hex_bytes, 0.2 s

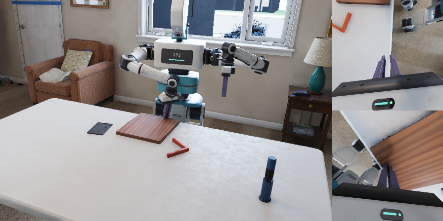R 20 731 1717, -15 96 23, -84 0 -54, 6. L 342 532 1599, 0 100 0, 21 0 98, 16. Base. Camera 767, 1 37 93, 100 -3 0

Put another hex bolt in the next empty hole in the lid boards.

8157FD81F8037C680CFFF800800800800800800E00800800800
